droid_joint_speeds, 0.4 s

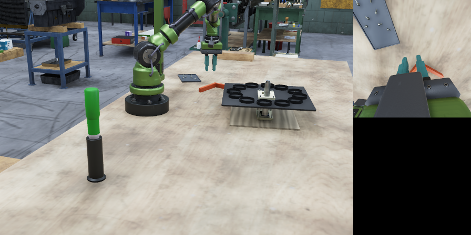R joints -36 50 57 88 -65 75 -31, 138 466 79, -2 4 -100, 93 38 0, 24. Camera 563 -1418 504, -28 90 -33, 95 30 1

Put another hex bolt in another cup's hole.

[-0.54, 0.32, 0.01, -0.36, -0.20, 0.14, -1.03, 0.75]
